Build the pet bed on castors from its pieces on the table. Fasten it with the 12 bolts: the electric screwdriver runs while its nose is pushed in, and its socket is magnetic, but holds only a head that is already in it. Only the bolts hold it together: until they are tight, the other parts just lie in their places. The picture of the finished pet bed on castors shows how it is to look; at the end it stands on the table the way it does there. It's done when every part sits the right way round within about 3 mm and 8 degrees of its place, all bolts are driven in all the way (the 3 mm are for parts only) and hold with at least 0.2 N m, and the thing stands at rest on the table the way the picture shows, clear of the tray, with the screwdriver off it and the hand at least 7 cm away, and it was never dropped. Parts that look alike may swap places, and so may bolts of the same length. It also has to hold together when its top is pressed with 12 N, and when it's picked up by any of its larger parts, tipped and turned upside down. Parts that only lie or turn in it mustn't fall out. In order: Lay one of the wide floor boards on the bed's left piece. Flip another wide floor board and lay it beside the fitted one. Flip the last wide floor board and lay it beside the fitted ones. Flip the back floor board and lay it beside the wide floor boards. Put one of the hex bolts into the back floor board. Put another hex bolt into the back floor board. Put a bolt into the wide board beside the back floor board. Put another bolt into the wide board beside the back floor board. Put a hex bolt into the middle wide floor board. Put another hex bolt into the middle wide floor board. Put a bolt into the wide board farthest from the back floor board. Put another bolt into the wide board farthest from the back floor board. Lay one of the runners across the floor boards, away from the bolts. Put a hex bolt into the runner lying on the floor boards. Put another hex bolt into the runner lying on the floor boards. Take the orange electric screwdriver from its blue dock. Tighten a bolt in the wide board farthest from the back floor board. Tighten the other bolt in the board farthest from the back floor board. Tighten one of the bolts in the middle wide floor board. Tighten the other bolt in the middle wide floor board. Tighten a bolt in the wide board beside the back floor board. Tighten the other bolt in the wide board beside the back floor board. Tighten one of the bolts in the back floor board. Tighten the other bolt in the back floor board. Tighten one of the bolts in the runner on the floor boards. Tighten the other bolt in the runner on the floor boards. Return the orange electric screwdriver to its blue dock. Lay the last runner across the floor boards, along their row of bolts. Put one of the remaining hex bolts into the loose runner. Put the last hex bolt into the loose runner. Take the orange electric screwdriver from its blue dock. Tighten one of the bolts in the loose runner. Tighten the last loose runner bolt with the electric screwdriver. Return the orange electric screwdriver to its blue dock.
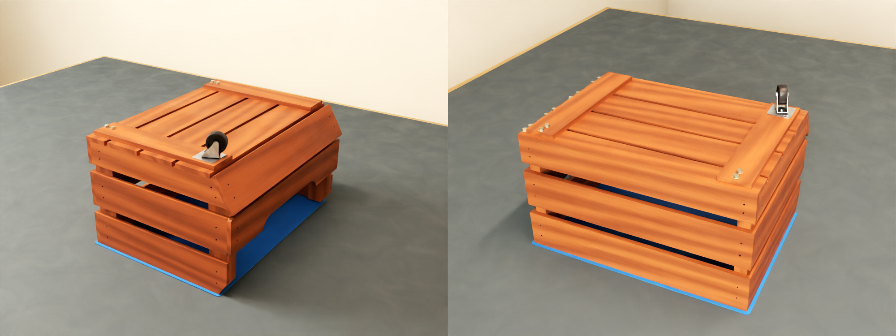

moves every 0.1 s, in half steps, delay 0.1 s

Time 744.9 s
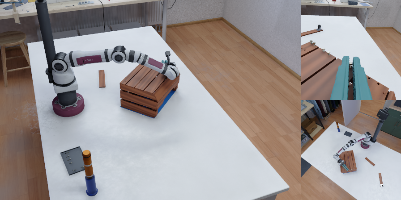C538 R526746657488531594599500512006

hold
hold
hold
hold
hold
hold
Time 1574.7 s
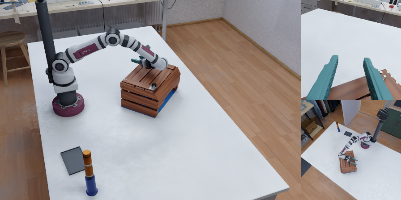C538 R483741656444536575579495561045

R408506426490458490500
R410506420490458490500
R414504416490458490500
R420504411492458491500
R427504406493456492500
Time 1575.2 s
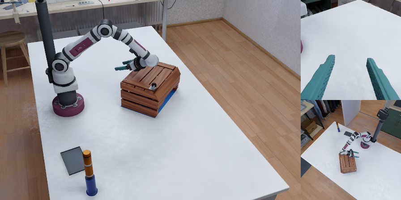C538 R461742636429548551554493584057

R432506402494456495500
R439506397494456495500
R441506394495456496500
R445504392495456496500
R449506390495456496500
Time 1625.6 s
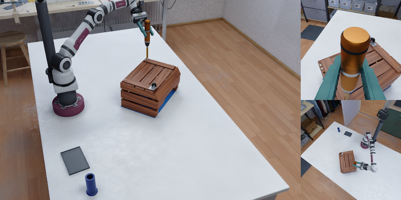C538 R504706658543548424413501451031

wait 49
R500500500
R500504500
R500506500
R500508500
R500510500
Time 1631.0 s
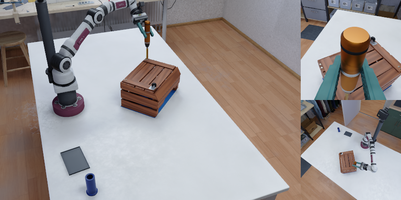C538 R504707658543548424413501451031

R498510499
R498510499
R500506500500500500500
hold
R502506501
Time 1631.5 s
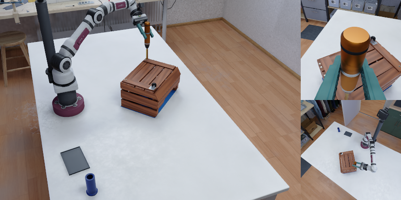C538 R504708657543547423413500451031

hold
R500508500
hold
hold
R500506500
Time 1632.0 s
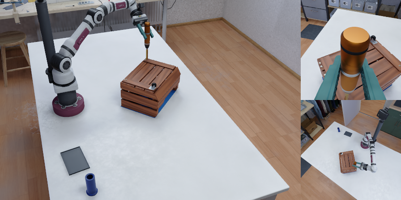C538 R504709658543548424413501451031

hold
hold
R500506500
hold
R500506500
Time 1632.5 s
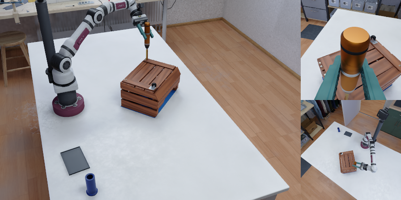C538 R504709658543548424413501451031

hold
R500508500
hold
hold
hold
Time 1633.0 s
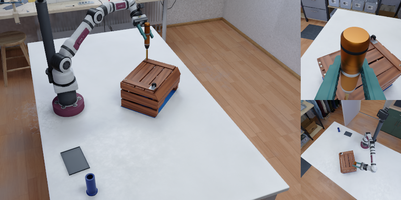C538 R504710658543548424413501451031

hold
R501508498
hold
R500506500
R500506500
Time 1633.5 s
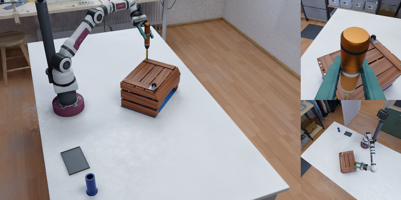C538 R504710657543548424413501451031

hold
hold
R500508500
hold
hold
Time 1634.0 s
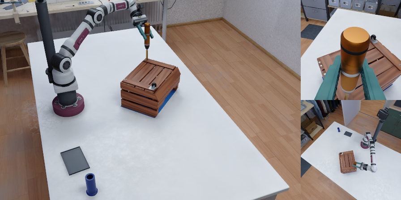C538 R504710657543548424413501451031

hold
hold
hold
hold
hold
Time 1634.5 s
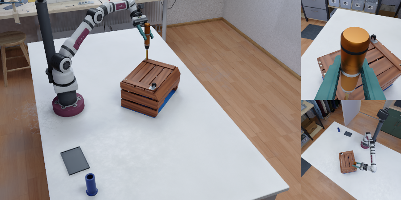C538 R504710658543548424413501451031

R500508500
hold
hold
hold
hold
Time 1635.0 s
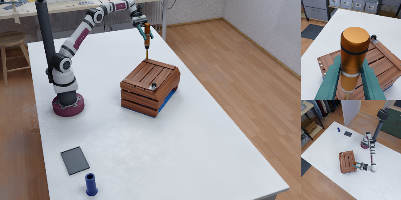C538 R504710658544548424413501450031

hold
hold
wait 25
R501498498
R501484498
R501470486500504500500
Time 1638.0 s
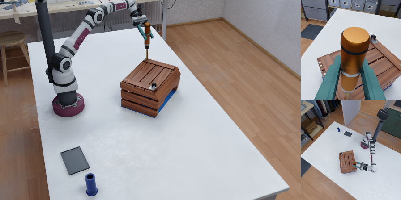C538 R504709657543548424413501451031

R500456464500508500500
R498458435500512500500
R497468408500512500500
R496480392500512500500
R493488387500510500500
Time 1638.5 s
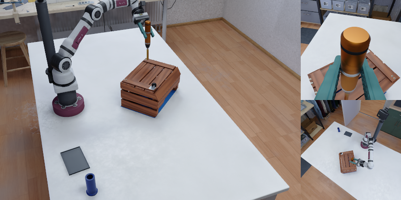C538 R504701640537548421409501458031

R489492386500510500500
R485494388499508502500
R482498388499508502500
R482502388500508500500
R481502390502510501500
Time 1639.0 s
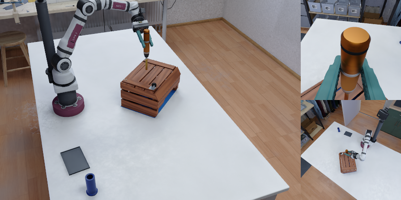C538 R501700613532548418407501464031

R481502393500508500500
R481502393500508500500
R479504391500508500500
R477504392499508502500
R472504391499506502500
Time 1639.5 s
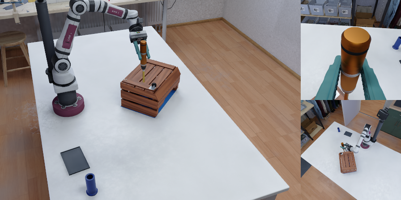C538 R497701582526548416404501471031

R472504391500506500500
R472504391500506500500
R472506391500508500500
R472508391500508500500
R469510391500506500500
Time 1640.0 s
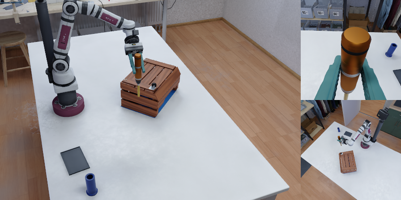C538 R490703553521549415403501477031

R467510391499506502500
R464508392499506502500
R462508393500506500500
R461508395498506499500
R462510398498506499500
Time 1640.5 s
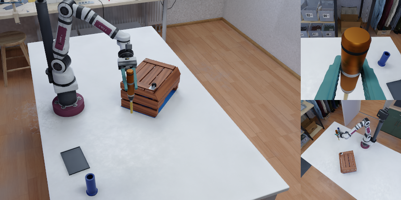C538 R483706528517549414402501481031

R461512402500506500500
R459512404499506502500
R455512403499506502500
R452512400498506499500
R449512400498506499500
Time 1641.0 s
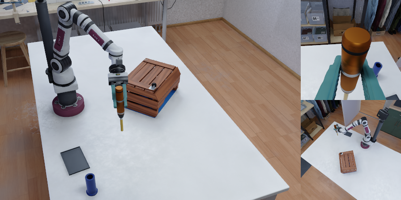C538 R473709502512549414401501486031

R445514402500506500500
R442514405499506502500
R441518407499506502500
R439518410500508500500
R436518410498508499500
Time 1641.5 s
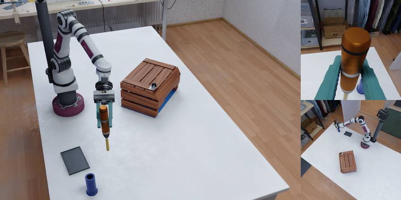C538 R459714477508549413400500491031

R433520414497508500500
R432526418499510502500
R446540439500512500500
R469558468500510500500
R488570490
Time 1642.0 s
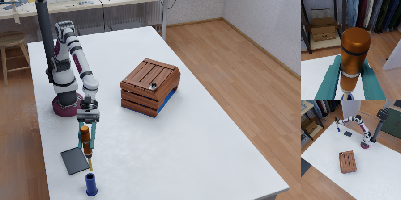C538 R444724457500548413400500500031

R497576498
R500574500
R500572500
R503562500
R502546501
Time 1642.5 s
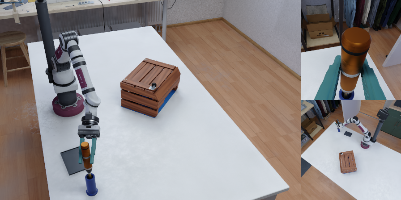C538 R443741456499548412400500501031

R502526501
R499510502
hold
hold
hold
hold
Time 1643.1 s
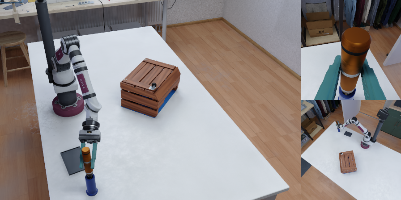C538 R443746457499549413400500501031

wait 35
R500500500
R501502498
R501504496
R500506497
R500506500
R500508500
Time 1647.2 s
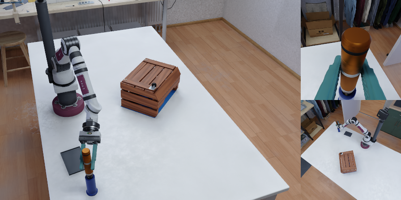C538 R443747456499549413400500501031

R500508500
R500506500
R502506501
R502506501
R500506500
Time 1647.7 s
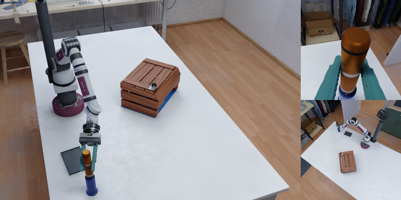C538 R443749456499549413400500501031

R500506500498500499500
hold
hold
hold
hold
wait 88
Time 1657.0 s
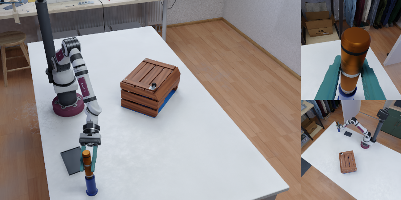C538 R443750456499548412400500501031

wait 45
R501502498500500500525
hold
hold
hold
hold
R498496509
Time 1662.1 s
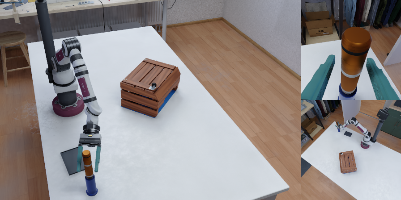C538 R443750456499548412400500501056

R500490523
R502478540
R503470557
R499462571
R492460581
